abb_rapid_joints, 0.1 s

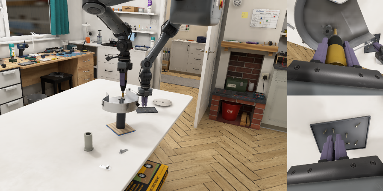R joints 48 34 -115 66 -33 -14 -7, 357 -294 43, 0 0 -100, -77 -64 0, 9. L joints 78 8 -116 95 -64 -13 12, 363 7 276, -1 0 -100, 27 -96 0, 36. Torso joints 691. Base. Camera -260 1127 652, 38 -86 -33, -91 -42 6
T_ROB_R: MoveAbsJ [48.4,34.1,-114.8,65.9,-32.6,-13.6,-7.5], vmax, fine, tool0;
T_ROB_R: g_MoveTo 8.6;
T_ROB_L: MoveAbsJ [78.2,7.5,-115.7,94.9,-63.8,-13.3,12.5], vmax, fine, tool0;
T_ROB_L: g_MoveTo 36.2;
Set_torso [690.7];
Set_base [0.0,0.0,0.0];

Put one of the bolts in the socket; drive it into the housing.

T_ROB_R: MoveAbsJ [48.4,34.1,-114.8,65.8,-32.6,-13.6,-7.5], vmax, fine, tool0;
T_ROB_R: g_MoveTo 18.6;
T_ROB_L: MoveAbsJ [78.0,7.5,-115.8,94.8,-63.7,-13.5,12.4], vmax, fine, tool0;
T_ROB_L: g_MoveTo 27.4;
Set_base [-0.1,0.0,0.0];
